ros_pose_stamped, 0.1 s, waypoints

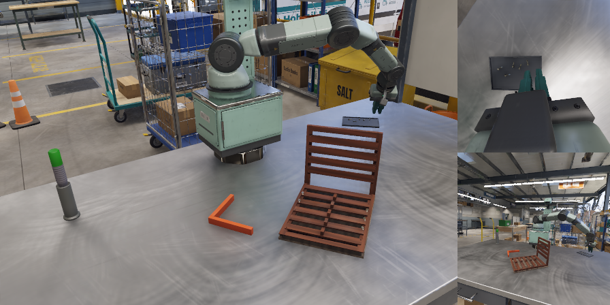R 87 604 63, -39 23 -89, 57 82 -5, 11. Camera 1164 -625 656, -80 40 -44, 47 88 -6
pose: {position: {x: 0.0868, y: 0.6038, z: 0.0635}, orientation: {x: -0.298, y: -0.926, z: -0.049, w: 0.229}}
gripper: {position: 0.0112}

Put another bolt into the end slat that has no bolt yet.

pose: {position: {x: 0.0564, y: 0.6092, z: 0.0535}, orientation: {x: -0.266, y: -0.935, z: -0.055, w: 0.228}}
